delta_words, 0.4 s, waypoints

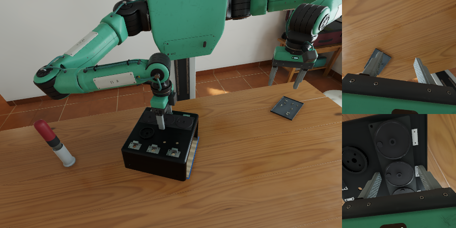R -59 480 510, 0 100 1, 28 -1 96, 81. L 363 392 556, -1 100 0, -94 -1 35, 68. Camera 624, -5 67 74, 100 8 0

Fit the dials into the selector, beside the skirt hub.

R up 4 tipaway 0 close 2 L up 4
